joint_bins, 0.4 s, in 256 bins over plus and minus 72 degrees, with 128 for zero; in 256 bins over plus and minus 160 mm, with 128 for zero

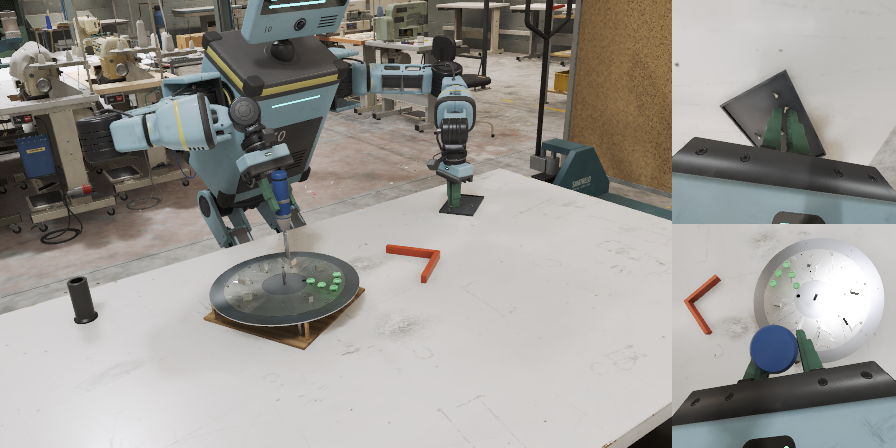R joints 127 72 -89 130 -110 78 -120, 496 -314 185, 51 0 -86, 0 -100 0, 34. L joints 119 49 -105 101 -95 74 -54, 517 266 15, 1 0 -100, -95 30 -1, 9. Torso joints 354. Base. Camera 1489 -1026 645, -69 60 -39, 67 74 -6

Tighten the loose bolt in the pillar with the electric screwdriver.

128 128 128 128 128 128 128 0 128 128 128 128 128 128 128 22 128 128 128 128
